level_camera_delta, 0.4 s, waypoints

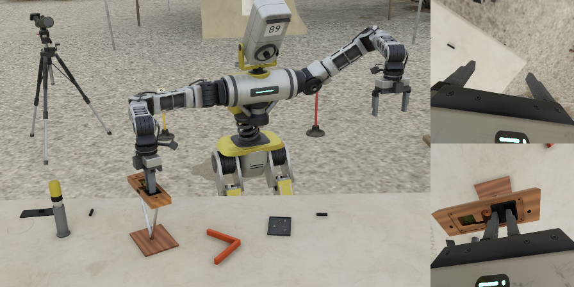R -235 707 1395, 0 100 0, 48 0 -88, 17. L 605 589 1700, 0 100 0, 96 0 28, 110. Base. Camera 922, -2 38 93, 100 4 0

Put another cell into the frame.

R510475500500500500499 L500500500 B500500500
